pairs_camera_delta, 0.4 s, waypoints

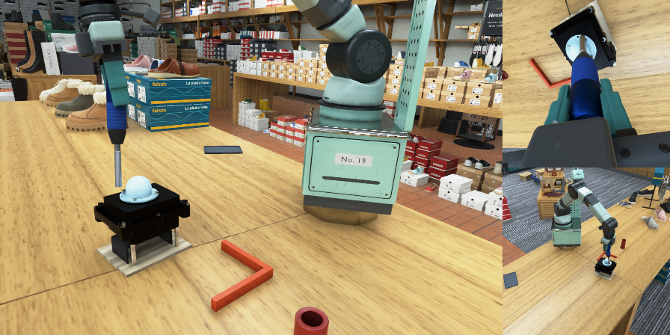R -238 -123 629, 15 96 22, -49 -12 86, 34. Camera 389, 4 -95 -32

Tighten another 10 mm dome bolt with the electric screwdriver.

position x=+0 y=-1 z=+14 rotation rx=-2.9 ry=+0.0 rz=-0.4 grip=-10
